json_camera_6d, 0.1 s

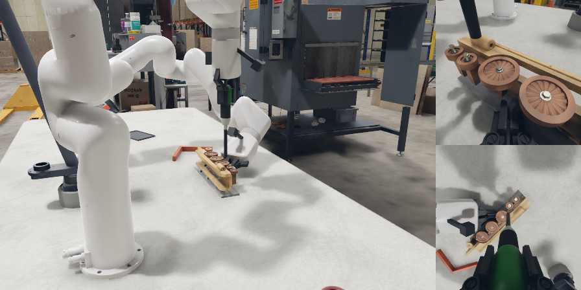R 22 -141 1027, 0 96 27, -43 25 -87, 34. L 29 81 1159, -48 62 -62, -85 -14 51, 3. Camera 1201, -1 -96 -29
{"right": {"position": [0.022, -0.141, 1.027], "rotation": [0.904, 0.111, -0.414, -0.428, 0.245, -0.870], "gripper": 0.034}, "left": {"position": [0.029, 0.081, 1.159], "rotation": [-0.232, -0.768, -0.597, -0.848, -0.141, 0.512], "gripper": 0.003}}

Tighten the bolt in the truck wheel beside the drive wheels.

{"right": {"position": [0.029, -0.140, 1.016], "rotation": [0.904, 0.111, -0.414, -0.428, 0.246, -0.869], "gripper": 0.000}, "left": {"position": [0.028, 0.085, 1.160], "rotation": [-0.235, -0.764, -0.601, -0.848, -0.141, 0.511], "gripper": 0.006}}
